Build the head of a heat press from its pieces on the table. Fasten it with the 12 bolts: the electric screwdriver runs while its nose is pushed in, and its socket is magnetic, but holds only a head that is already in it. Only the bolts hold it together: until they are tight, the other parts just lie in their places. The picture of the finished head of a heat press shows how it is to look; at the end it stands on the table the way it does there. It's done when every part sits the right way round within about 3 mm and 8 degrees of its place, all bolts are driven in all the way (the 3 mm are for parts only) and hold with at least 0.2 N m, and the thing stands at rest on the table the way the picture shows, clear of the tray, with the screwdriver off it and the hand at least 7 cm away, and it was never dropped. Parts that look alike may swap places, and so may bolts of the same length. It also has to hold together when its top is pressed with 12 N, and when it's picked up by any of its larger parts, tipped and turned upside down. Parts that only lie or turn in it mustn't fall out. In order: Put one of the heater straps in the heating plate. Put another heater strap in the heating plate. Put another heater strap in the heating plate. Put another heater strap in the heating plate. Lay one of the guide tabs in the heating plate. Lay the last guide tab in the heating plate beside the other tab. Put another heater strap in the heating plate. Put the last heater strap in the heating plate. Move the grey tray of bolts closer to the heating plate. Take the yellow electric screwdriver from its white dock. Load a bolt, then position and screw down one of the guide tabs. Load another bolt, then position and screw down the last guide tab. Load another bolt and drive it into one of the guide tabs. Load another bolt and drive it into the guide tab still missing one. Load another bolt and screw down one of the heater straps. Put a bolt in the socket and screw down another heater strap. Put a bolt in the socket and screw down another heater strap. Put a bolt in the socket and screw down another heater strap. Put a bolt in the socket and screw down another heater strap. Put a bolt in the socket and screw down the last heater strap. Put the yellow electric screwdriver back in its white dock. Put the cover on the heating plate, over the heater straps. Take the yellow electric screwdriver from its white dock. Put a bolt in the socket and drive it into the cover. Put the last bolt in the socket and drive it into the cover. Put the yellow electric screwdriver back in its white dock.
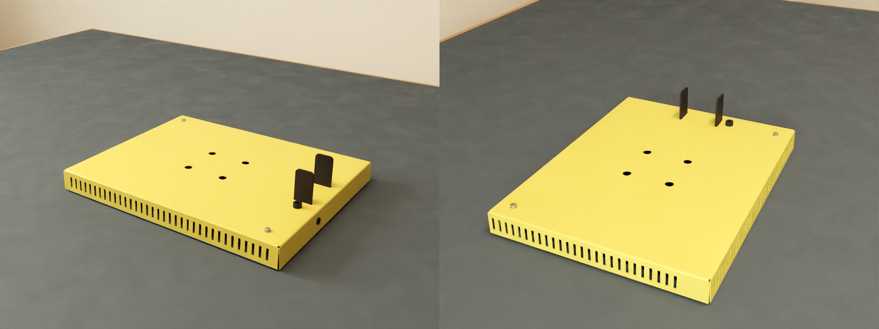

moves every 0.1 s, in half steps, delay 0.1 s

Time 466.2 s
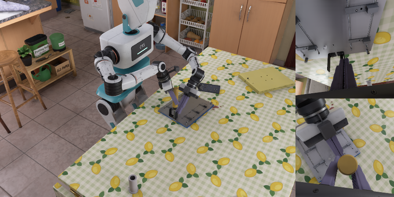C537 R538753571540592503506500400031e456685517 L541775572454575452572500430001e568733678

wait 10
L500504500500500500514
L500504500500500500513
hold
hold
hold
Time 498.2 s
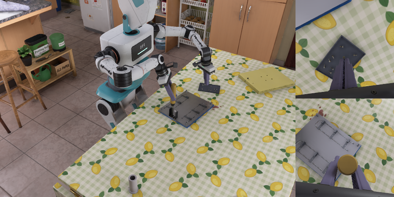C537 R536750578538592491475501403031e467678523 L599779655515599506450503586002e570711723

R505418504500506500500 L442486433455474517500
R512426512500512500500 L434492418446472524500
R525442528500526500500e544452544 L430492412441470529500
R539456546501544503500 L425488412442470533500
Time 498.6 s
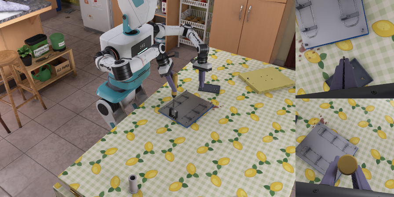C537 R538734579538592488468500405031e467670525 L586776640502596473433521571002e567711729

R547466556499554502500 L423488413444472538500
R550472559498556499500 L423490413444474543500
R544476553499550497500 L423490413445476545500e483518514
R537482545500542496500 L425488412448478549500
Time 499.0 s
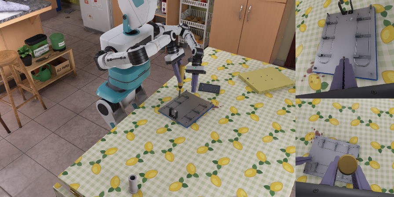C537 R548727591528592474434499425031e485660544 L569774621486575436413522545002e562713736

R526496529498528495500 L433484415454482545500
R516514514499514497500 L441480421461488539500
R507516503 L454478436472492529500
R502508501501500498500 L470480454486496516500
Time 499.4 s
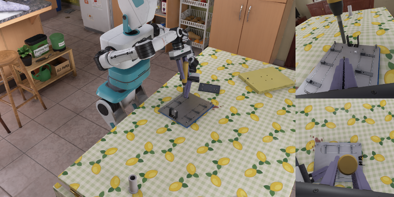C537 R553728596524592468421500439031e493659556 L554770604474545414405503530002e559723734

L485484474
hold
L500498500
hold
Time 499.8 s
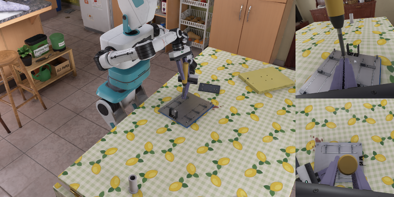C537 R553729596525591468421500439031e494660556 L551767599474541413404500529002e560727731

hold
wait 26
L500498500
L498492499
R500498500500492500500 L497488501
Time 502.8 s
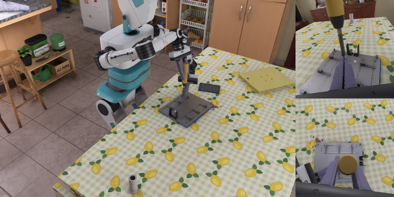C537 R553728596525591468421500438031e494660556 L551767599474541413404500529002e560726731

R502498501500468500500 L499488502
R501498503500448500500 L499492502
R498500504499442502500
R500500504499442502500e474510456 L501494498
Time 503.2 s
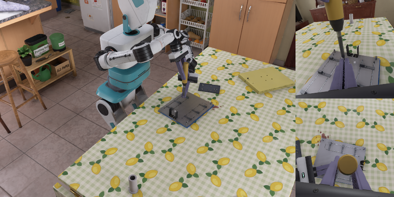C537 R553728597533591476441501419031e491660551 L551765599474541413404500529002e560725731

R499502506499440502500
R499502506499440502500
R500502504499442502500
R500502504499442502500 L500496500
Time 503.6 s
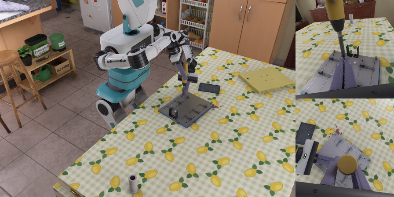C537 R554728598540591493482500402031e485664542 L551765599474541413404500529001e560725731

R498502504499440502500
R498502504500440500500
R498502504500442500500
R498502504500452500500
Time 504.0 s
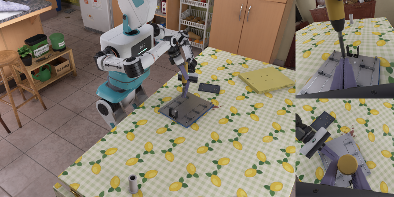C537 R553728599539591511527500404031e480670534 L551765599474541413404500529001e560725731

R499502502500474500500
hold
hold
R500500500499500502500
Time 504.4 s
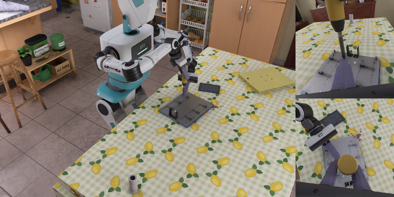C537 R553728600537591518543500410031e478674531 L551765599474541413404500529000e560725731

hold
hold
hold
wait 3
R500502500500516500500
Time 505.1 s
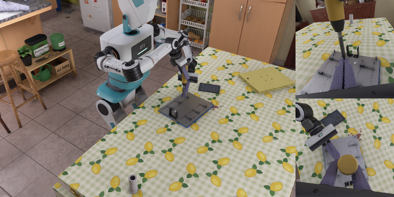C537 R553728600537591518543500410031e478674531 L551765599474541413404500529002e560725731

R499502497500536500500e507474514
R499500497497546501500
R500500496499548502500
R498502495500546500500
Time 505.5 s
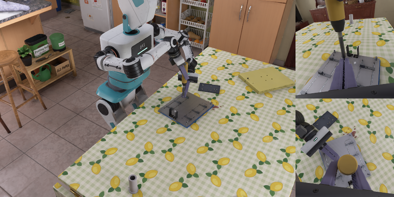C537 R553728599540591509522500403031e480670533 L551765599473541413404500529002e560725731

R498500495500546500500
R499500497499532502500
hold
hold
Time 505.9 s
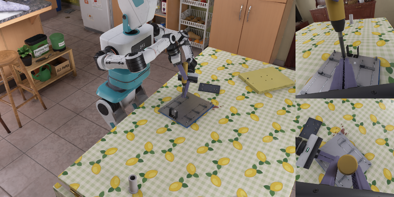C537 R553728598541591497491500400031e483666538 L551765599473541413404500529002e560725731

hold
hold
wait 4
L500500500
L499504497
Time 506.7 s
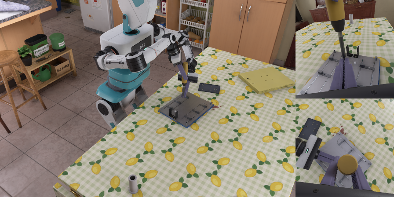C537 R553728598541591497491500400031e483666538 L551765599473541413404500529002e560725731

R500500500499484502500 L499502497
R500498504500464500500 L498496499
R498498504500454500500
R498498504500450500500 L498496499498500499500
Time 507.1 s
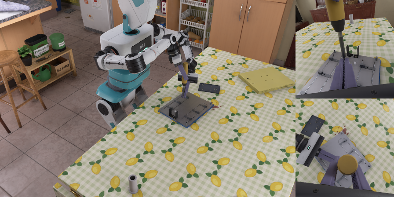C537 R553728599541591501504500400031e482667536 L551765599474541413404500529002e560725731

R500498504500450500500
R499500506500450500500
R500500504500450500500
R498500504500450500500
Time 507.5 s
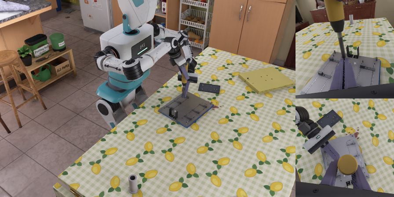C537 R553728600537591516541500409031e479673531 L551765599474541412404501529002e560725731

R498498504500456500500e511564494
R499498502500474500500e518572499
hold
hold
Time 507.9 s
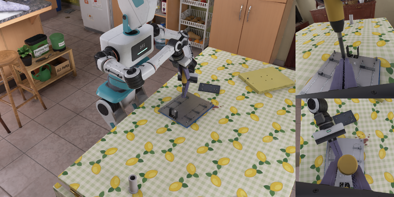C537 R552728600530592526566500425031e480685530 L551765599474541413404501529002e560725731

hold
R500500500
hold
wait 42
R500498500500502500500 L499500502
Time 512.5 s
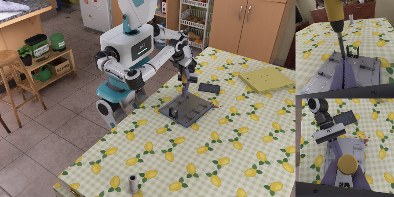C537 R552728600530592527566500425031e480685530 L551765599474541412404501529002e560725731

R500498500499512502500 L500508509
R501496498497526503500 L503520517499500502500
R502492496497542503500 L504522515
R500490496498554504500 L502516505
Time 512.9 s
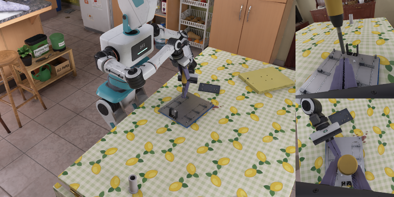C537 R553728600531592523558500419031e481684531 L551767601473540412404501529002e559726732

R500490496498560504500 L497502492
R501490494499564502500 L496492485
R502488496498564499500 L497490488
R502490495500562496500
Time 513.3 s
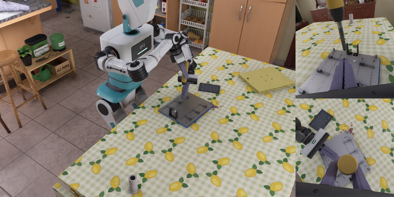C537 R553726598536593504511500401031e484677535 L551768599473540412404500529002e559727731

R502492496501556494500
R499498497501548494500
R498508499500532496500
R497518501499516497500
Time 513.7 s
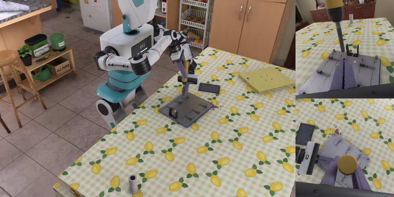C537 R554725598538592489472500404031e488672541 L551767599473540412404500529002e559727731

R497516501
hold
R500498500502500501500
hold
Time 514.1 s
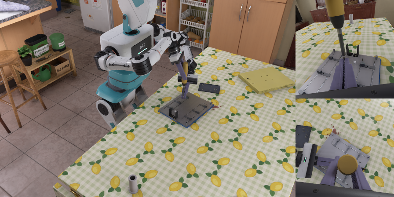C537 R553728598538591487468500405031e489672542 L551767599473540412404500529002e559727731

hold
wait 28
L499496502
R500498500500504500500 L497492501
R498498499498524499500 L497488501
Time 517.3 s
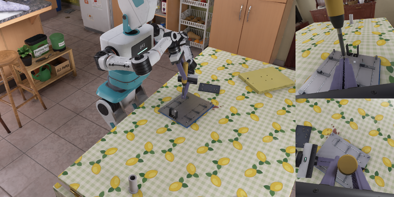C537 R553728598538592487468500405031e489672542 L551767599473540412404500529002e559727731

R497500497498546499500 L497488501
R497500497500556500500
R498500495500560500500 L500496500500500500500
R495500496501560498500e520480544 L501496498
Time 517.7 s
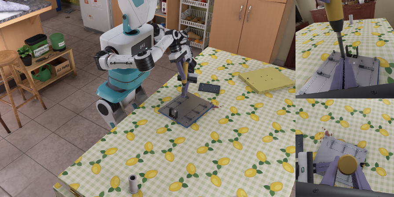C537 R553728597533592476442500418031e493670548 L550765599473540412404500529002e560725732

R495500498501558498500e513468545
R495500498500558500500e509466548
R495500498500558500500e509470548 Le504494500
R495502498498558499500e509472548
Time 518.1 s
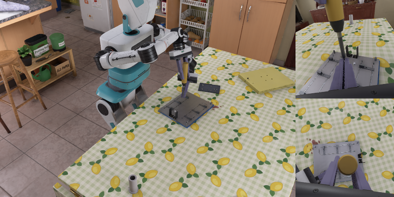C537 R552728596519592464412499452031e497664558 L550765599473541413404500529002e560726731

R496502498499558497500e508476547
R496500498500558500500
R496502498500556500500
R498502499501536498500
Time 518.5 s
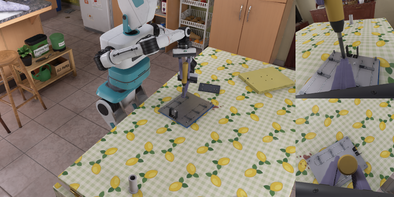C537 R551728595501591459400499496031e500660569 L550765599473541413404500529000e560725731

R498500499
hold
hold
hold
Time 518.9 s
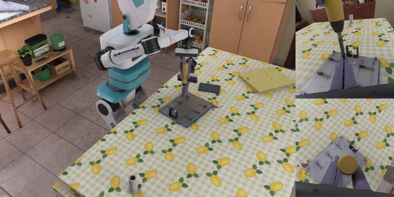C537 R551728595495591460401500512031e501661571 L550765599474541413404500529002e560725731

hold
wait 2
R502502501500486500500
R504502502500466500500
R504500500500456500500
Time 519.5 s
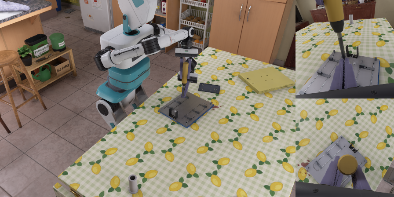C537 R551728595497591459400499507031e500661570 L550765599474541413404500529002e560725731

R504500500501454498500
R504500500500452500500
R504500502500454500500
R502500501500468500500
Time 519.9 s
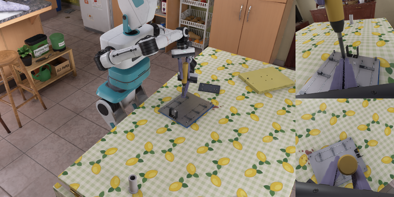C537 R552728596511591461404500472031e497659564 L551765599474541413404500529002e560725731

hold
R502502501500498500500
hold
R500500500
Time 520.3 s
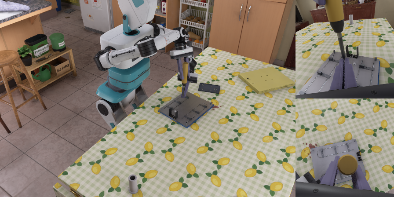C537 R552728596516591463409499459031e496659561 L550765599474541413404500529002e560725731

hold
hold
hold
L500500500
L501504498
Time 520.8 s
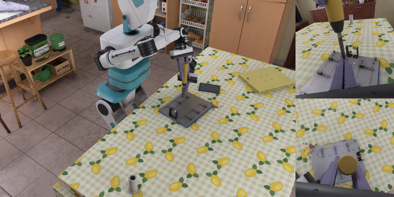C537 R552728596516591463409499459031e496659561 L550765599473541413404500529002e560725731

L501506498
hold
hold
Re507520490
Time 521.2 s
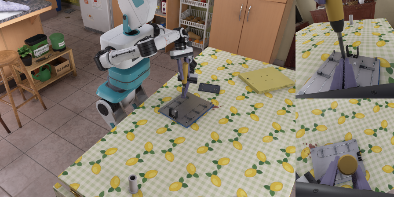C537 R552729596516591463409500459031e496659561 L550766599473540412404500529002e560725731

Re513534486
R499498497500514500500e516536498 L500500500
R498498499500534500500 L499496502
R497498501500546500500 L499494502
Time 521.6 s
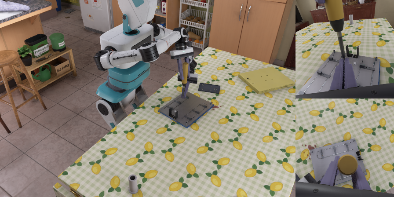C537 R552729595514592462406500466031e498665560 L550766599473540412404500529002e560725731

R497498501499550497500
R496500500499550497500 L498498499
R496500500499550497500
R496498500499550497500
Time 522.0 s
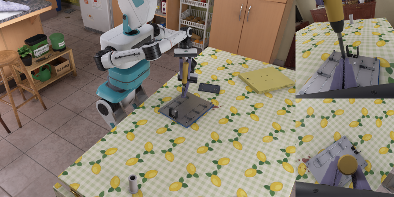C537 R551728595498591459400499504031e502667567 L551765599474541413404500529002e560725731

R496498500501548498500
R496498500501548498500
R497498503499550497500
R497498503498548499500
